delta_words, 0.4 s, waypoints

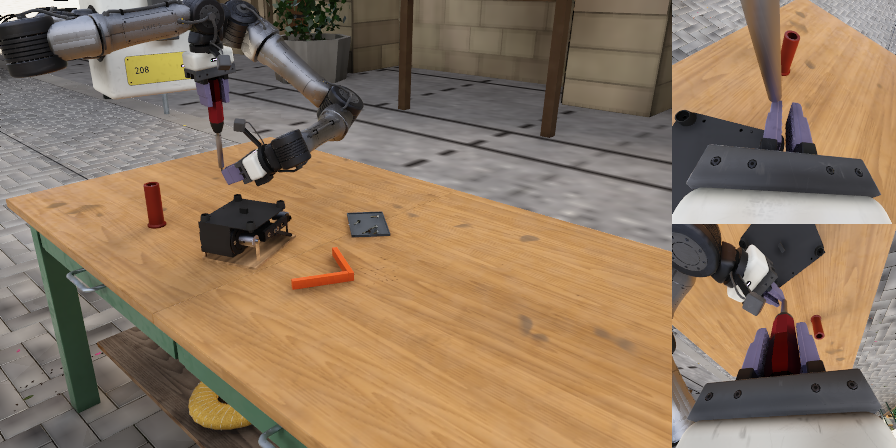R -269 252 1310, 4 100 9, -77 9 -64, 31. L -256 442 1357, -86 42 28, 29 -4 96, 9. Base. Camera 1363, -1 39 92, 100 2 0

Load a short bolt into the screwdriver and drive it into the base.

R up 5 away 2 ccw 1 close 31 L left 4 up 3 away 1 tipleft 1 close 1 B500500500
